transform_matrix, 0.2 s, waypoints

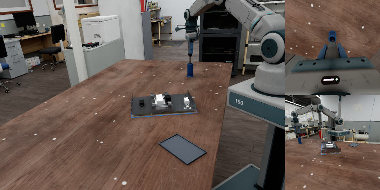R -119 -649 173, 0 0 -100, -51 -86 0, 34. Base. Camera 864 394 497, -45 -80 -40, -85 52 -7
matrix: 0.860 -0.511 0.001 -0.119 -0.511 -0.860 -0.003 -0.649 0.002 0.002 -1.000 0.173; gripper: 0.034
base: 0.000 0.000 0.000

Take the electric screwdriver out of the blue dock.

matrix: 0.860 -0.511 0.000 -0.119 -0.511 -0.860 -0.003 -0.649 0.001 0.002 -1.000 0.205; gripper: 0.000
